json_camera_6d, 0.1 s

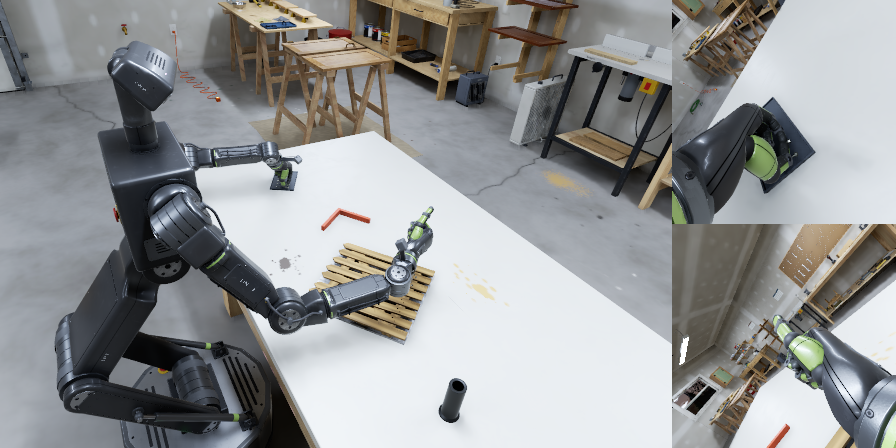R 211 -16 1272, -23 -65 72, 97 -22 11, 0, tips 69 93 79, 22 38 70, 6 32 59, -11 29 57, -27 38 70. L -199 -156 1799, 0 82 58, -24 56 -79, 0, tips 18 -40 106, 20 -53 107, 6 -44 66, -10 -41 59, -22 -40 53. Base. Camera 942, 4 -81 -59
{"right": {"position": [0.211, -0.016, 1.272], "rotation": [-0.085, -0.725, -0.684, 0.968, -0.222, 0.115], "gripper": 0.000, "thumb": [0.069, 0.093, 0.079], "index": [0.022, 0.038, 0.070], "middle": [0.006, 0.032, 0.059], "ring": [-0.011, 0.029, 0.057], "little": [-0.027, 0.038, 0.070]}, "left": {"position": [-0.199, -0.156, 1.799], "rotation": [0.972, 0.133, -0.195, -0.236, 0.564, -0.792], "gripper": 0.000, "thumb": [0.018, -0.040, 0.106], "index": [0.020, -0.053, 0.107], "middle": [0.006, -0.044, 0.066], "ring": [-0.010, -0.041, 0.059], "little": [-0.022, -0.040, 0.053]}, "base": [0.000, 0.000, 0.000]}

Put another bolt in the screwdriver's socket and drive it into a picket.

{"right": {"position": [0.210, -0.011, 1.275], "rotation": [-0.077, -0.720, -0.690, 0.969, -0.217, 0.118], "gripper": 0.000, "thumb": [0.065, 0.095, 0.079], "index": [0.023, 0.039, 0.065], "middle": [0.005, 0.036, 0.056], "ring": [-0.012, 0.032, 0.054], "little": [-0.027, 0.039, 0.067]}, "left": {"position": [-0.199, -0.162, 1.797], "rotation": [0.972, 0.135, -0.194, -0.236, 0.565, -0.791], "gripper": 0.000, "thumb": [0.018, -0.042, 0.105], "index": [0.020, -0.051, 0.106], "middle": [0.006, -0.045, 0.066], "ring": [-0.010, -0.041, 0.058], "little": [-0.021, -0.041, 0.052]}, "base": [0.000, 0.000, 0.000]}
